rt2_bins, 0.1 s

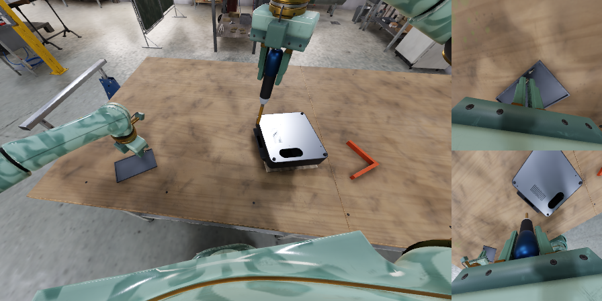R 504 -172 326, 1 0 -100, -62 -79 0, 35. L 544 282 25, 11 14 -98, -61 -77 -17, 6. Base. Head -9 56. Camera 167 -11 530, 55 -8 -83, -15 -99 0

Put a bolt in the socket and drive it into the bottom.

0 128 128 128 128 128 128 255 127 128 126 128 128 128 239 128 128 128 128 128
